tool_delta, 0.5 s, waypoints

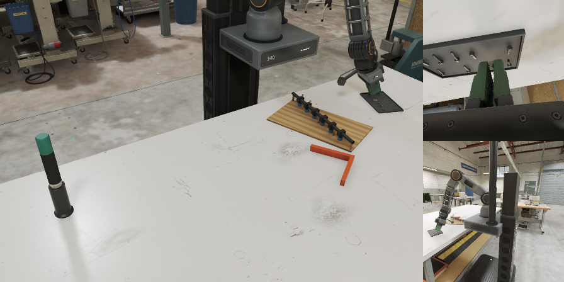R 605 693 1347, 46 88 9, -19 0 98, 6. Base. Camera 732, 0 57 82, 100 1 0

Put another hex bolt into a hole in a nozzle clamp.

R567419465538551481494 B500500500
